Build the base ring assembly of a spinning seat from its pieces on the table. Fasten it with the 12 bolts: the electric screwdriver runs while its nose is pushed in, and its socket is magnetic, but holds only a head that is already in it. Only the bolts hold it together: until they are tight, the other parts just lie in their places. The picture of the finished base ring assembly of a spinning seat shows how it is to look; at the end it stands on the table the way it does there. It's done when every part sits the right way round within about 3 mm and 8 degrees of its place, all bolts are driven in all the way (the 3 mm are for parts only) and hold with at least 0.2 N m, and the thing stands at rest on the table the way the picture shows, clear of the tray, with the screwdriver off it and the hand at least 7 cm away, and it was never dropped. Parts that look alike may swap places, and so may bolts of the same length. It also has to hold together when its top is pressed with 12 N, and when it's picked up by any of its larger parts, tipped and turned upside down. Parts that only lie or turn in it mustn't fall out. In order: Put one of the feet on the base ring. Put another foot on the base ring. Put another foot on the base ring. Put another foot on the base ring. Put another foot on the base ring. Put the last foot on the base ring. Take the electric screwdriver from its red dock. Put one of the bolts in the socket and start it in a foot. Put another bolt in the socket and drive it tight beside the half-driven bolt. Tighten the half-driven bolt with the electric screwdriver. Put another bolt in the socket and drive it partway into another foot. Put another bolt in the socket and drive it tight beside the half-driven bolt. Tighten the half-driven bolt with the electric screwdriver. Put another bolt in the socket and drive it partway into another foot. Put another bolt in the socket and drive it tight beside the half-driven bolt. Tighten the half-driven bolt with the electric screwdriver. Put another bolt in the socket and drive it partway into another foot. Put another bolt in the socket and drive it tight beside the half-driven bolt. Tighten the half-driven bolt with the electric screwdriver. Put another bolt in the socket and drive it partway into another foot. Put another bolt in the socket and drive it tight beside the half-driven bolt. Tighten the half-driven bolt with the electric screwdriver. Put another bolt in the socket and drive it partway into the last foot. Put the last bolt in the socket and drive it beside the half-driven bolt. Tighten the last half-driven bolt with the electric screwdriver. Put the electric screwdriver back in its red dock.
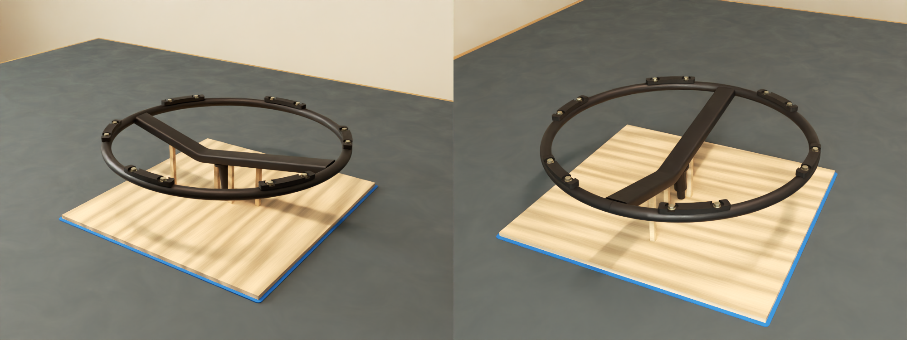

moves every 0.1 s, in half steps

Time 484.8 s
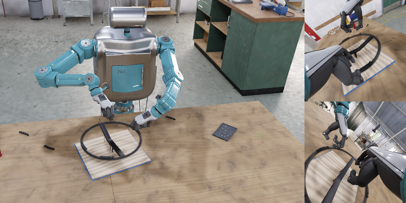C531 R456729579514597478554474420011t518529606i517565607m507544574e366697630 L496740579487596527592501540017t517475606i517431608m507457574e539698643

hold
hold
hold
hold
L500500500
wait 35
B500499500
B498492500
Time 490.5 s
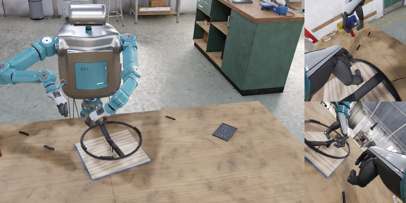C531 R399729583514597478554474420011t518529606i517565607m507544574e309697634 L439740582488596527592501540017t517475606i517431608m507457574e481695646

hold
hold
hold
hold
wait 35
R494500503500502500500
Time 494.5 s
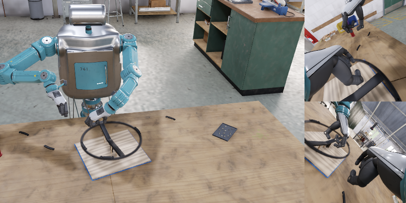C531 R399729583514597478554474420011t518529606i517565607m507544574e309697634 L439740583488596527592501540017t517475606i517431608m507457574e481695646

R484500505501506498500
R465500510505514496500
R448500517507522495500
R430502524508530493500
R418504526509534491500
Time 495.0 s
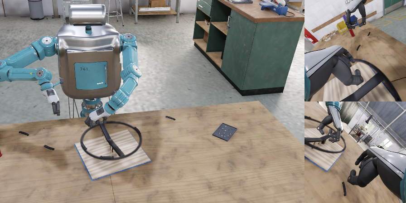C531 R388729587515597480539476411011t518529606i517565607m507544574e302696640 L439740582488596527592501540017t517475606i517431608m507457574e481696646

R411510527509536491500
R408516527509536491500
R410526531510536490500
R412534532512538491500
R415542531511538492500
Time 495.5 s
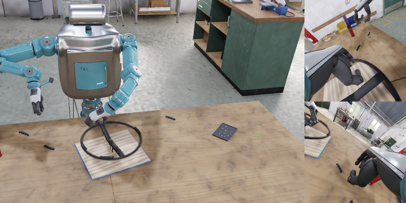C531 R364734594518597483505482402011t518529606i517565607m507544574e288688658 L439740583488596527592501540017t517475606i517431608m507457574e481696646

R415550527509536491500
R417560528509534491500
R415564527509534491500
R419568529509534491500
R422572526509532491500
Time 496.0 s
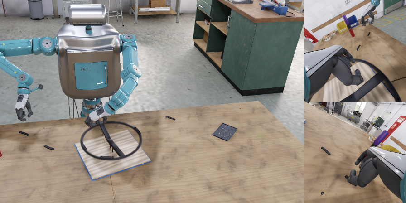C531 R342750601521597486473492404011t518529606i517565607m507544574e282678671 L439740583488596527592501540017t517475606i517431608m507457574e481696646

R430568524508530493500
R441558520507526495500
R457542516506520497500
R471528507504512497500
R485516503503506499500
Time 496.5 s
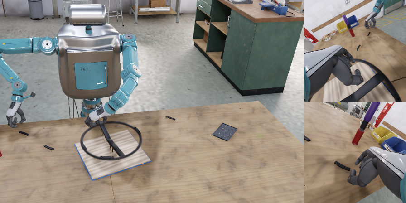C531 R328763606523596487453499412011t518529606i517565607m507544574e282677673 L439740583488596527592501540017t517475606i517431608m507457574e481696646

R495506502
hold
hold
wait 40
R504502497
R513504493
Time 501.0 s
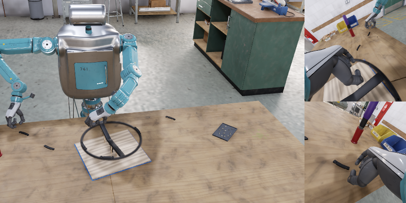C531 R328764606523597487452500412011t518529606i517565607m507544574e282677672 L439740583488596527592501540017t517475606i517431608m507457574e481695646

R526508485
R540512476
R544516474
R540520476500502500500
R530520482
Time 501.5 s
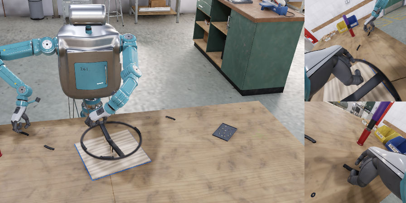C531 R337768601523597487452500412011t518529606i517565607m507544574e285687665 L439740582488596527592501540017t517475606i517431608m507457574e481696646

R516520491
R505518496
R500514500
R502508501
hold
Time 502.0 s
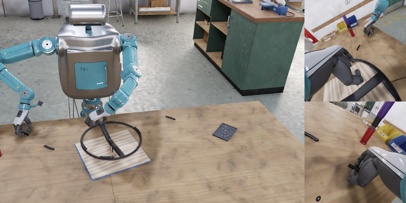C531 R339772599523597487452500412011t518529606i517565607m507544574e286692663 L439740582488596527592501540017t517475606i517431608m507457574e481695646

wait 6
R500502500
R500504500
hold
hold
hold
R500502500t500502500
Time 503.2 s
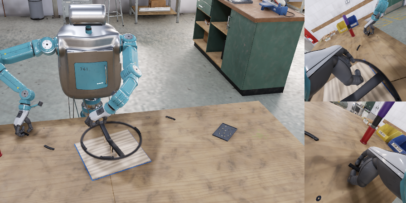C531 R339773599523597487452500412011t518529606i517565607m507544574e286692663 L439740583488596527592501540017t517475606i517431608m507457574e481695646

Ri501498499m500500499
Rt500504499i501496499m500500497
Rt500505498i501495498
Ri500496499m500500497
Rt500503499i500497499m500500497
